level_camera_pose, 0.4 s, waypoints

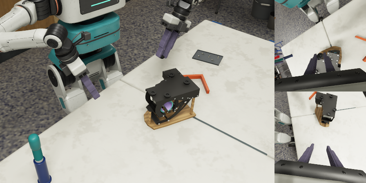R -151 739 917, 35 93 13, 48 -5 -88, 56. L 116 735 1160, -36 90 -25, 71 44 55, 28. Base. Camera 971, 1 63 78, 100 -2 0
R462685479535593513548495412056 L529684540464590475571544555028 B500500500

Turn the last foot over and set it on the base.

R450689462501599490559491420056 L537688540493600496589508545025
